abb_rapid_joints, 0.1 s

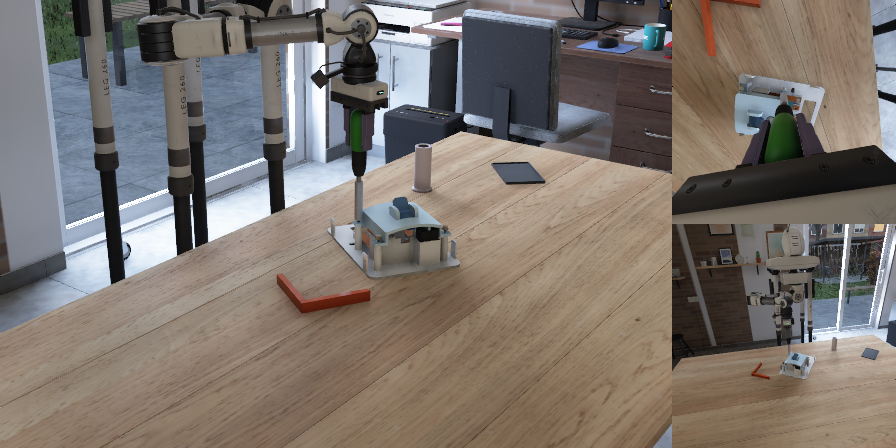R joints 84 92 -84 125 96 -94 141, 603 -140 231, 0 1 -100, -99 17 1, 34. Torso joints 690. Base. Camera 1661 -1575 779, -57 73 -37, 79 61 0
MoveAbsJ [84.1,91.6,-83.5,125.4,95.6,-94.1,141.5], vmax, fine, tool0;
g_MoveTo 34.4;
Set_torso [689.8];
Set_base [0.0,0.0,0.0];

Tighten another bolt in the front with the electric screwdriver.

MoveAbsJ [84.3,91.8,-83.1,125.7,95.5,-94.1,141.7], vmax, fine, tool0;
g_MoveTo 24.5;
Set_base [0.0,0.2,0.0];
